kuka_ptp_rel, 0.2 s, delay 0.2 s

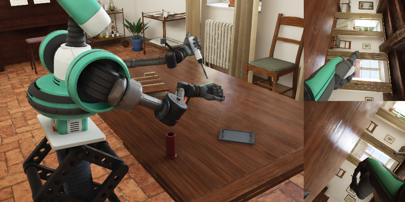R joints 64 6 -74 61 -24 -70 4, 704 -84 112, 55 -82 -19, 81 57 -12, 0, tips 18 41 106, 19 53 107, 7 45 63, -10 43 56, -22 42 51. L joints 66 29 -61 83 138 55 41, 739 152 374, 75 -33 57, -58 -74 34, 0, tips 69 -94 79, 21 -35 77, 5 -29 66, -11 -27 62, -26 -32 68. Torso joints 232. Base. Camera -230 -1033 706, 44 79 -41, 86 -50 -4

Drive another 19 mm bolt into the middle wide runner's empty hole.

R: PTP_REL {A1 1.15, A2 -0.80, A3 -2.27, A4 -0.97, A5 -0.18, A6 2.21, A7 -5.05}
L: PTP_REL {A1 0.13, A2 -1.02, A3 0.11, A4 -1.06, A5 -0.41, A6 -0.18, A7 0.65}
